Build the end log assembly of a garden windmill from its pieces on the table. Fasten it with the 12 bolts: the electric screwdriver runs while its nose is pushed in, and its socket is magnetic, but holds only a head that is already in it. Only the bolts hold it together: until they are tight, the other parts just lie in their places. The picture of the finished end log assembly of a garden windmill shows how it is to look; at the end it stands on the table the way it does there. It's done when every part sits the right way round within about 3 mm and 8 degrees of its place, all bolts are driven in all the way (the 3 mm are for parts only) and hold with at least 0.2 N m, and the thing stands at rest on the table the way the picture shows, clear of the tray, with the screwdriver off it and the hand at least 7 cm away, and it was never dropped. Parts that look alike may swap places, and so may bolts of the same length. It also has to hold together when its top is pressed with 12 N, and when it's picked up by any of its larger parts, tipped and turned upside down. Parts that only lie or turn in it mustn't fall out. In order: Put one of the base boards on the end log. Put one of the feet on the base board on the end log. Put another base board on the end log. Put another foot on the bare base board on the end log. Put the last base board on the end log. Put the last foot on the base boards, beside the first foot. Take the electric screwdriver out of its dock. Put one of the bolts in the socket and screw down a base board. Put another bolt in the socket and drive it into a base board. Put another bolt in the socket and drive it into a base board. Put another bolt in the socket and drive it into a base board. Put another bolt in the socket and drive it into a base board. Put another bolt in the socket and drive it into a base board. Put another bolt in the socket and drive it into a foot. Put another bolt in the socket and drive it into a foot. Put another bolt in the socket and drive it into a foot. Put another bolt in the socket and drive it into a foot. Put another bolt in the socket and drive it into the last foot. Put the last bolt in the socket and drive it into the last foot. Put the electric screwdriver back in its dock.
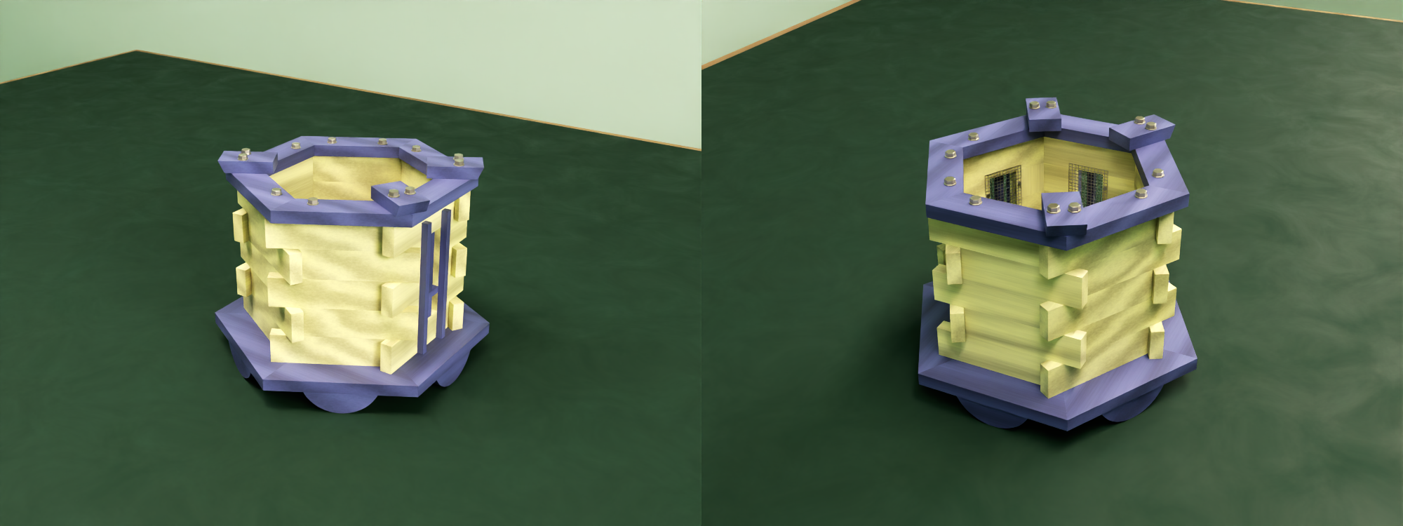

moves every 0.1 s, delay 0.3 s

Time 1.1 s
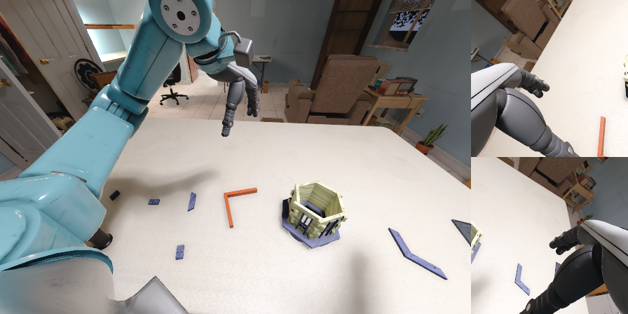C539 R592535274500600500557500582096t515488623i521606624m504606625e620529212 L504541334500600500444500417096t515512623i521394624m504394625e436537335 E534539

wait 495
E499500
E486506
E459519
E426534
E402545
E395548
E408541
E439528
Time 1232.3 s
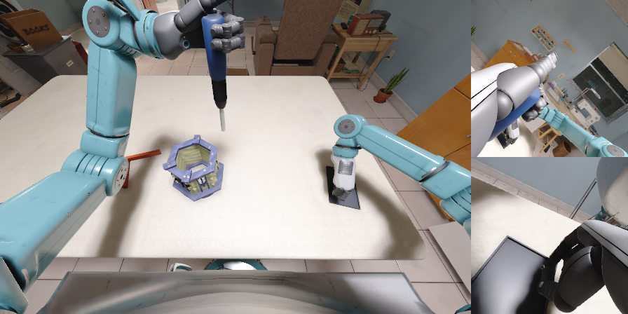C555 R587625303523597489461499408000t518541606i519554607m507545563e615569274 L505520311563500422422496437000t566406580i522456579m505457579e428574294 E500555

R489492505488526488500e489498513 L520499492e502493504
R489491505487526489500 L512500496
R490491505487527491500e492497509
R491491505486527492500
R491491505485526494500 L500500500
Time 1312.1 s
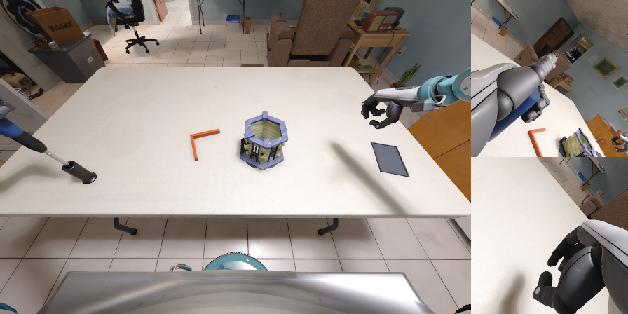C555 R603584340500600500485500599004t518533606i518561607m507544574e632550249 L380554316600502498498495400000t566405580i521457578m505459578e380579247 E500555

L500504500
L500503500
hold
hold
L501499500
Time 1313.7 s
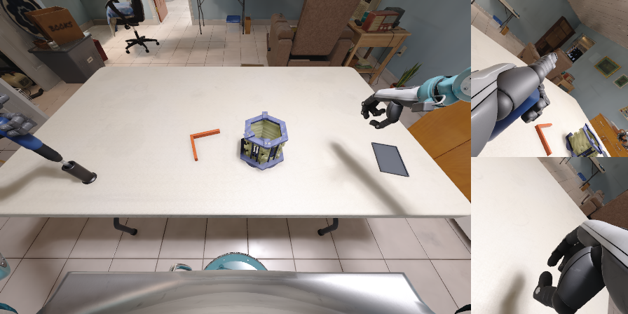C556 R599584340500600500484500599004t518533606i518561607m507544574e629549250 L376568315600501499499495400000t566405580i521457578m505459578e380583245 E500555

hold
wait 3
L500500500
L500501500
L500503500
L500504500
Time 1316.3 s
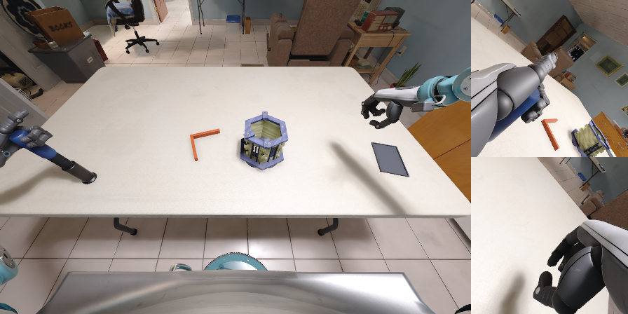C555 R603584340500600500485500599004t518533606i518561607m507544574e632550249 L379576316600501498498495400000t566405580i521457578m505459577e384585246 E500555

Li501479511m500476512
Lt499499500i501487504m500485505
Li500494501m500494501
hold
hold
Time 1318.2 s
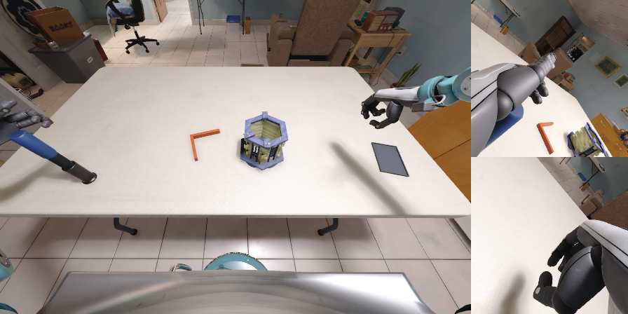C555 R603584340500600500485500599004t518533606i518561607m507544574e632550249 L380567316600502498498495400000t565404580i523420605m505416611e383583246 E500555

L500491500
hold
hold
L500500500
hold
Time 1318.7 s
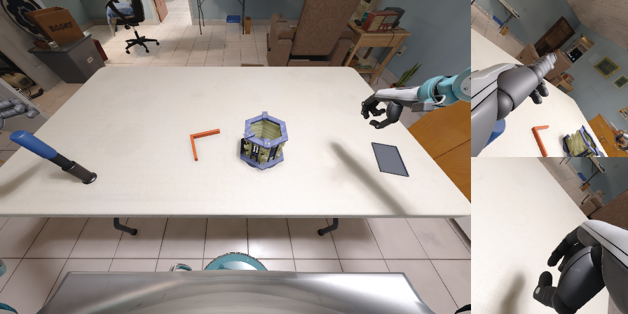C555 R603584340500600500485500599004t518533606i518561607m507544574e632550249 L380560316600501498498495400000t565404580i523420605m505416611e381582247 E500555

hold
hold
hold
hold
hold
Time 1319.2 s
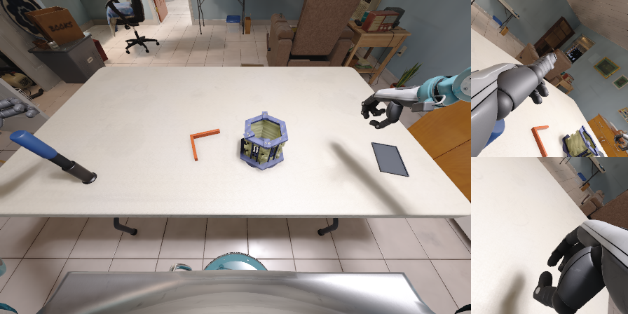C555 R603584340500600500485500599004t518533606i518561607m507544574e632550249 L380560316600501498498495400000t565404580i523420605m505416611e381582247 E500555

hold
hold
hold
hold
hold
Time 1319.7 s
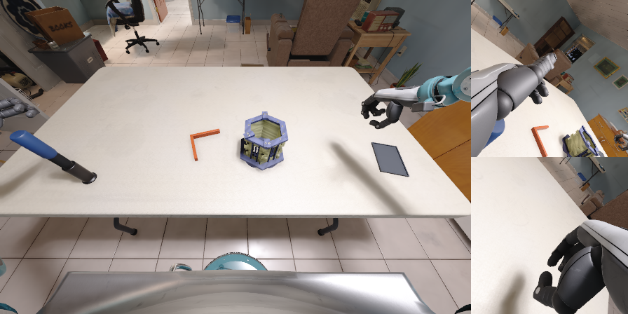C555 R603584340500600500485500599004t518533606i518561607m507544574e632550249 L380560316600501498498495400000t565404580i523420605m505416611e381582247 E500555

done
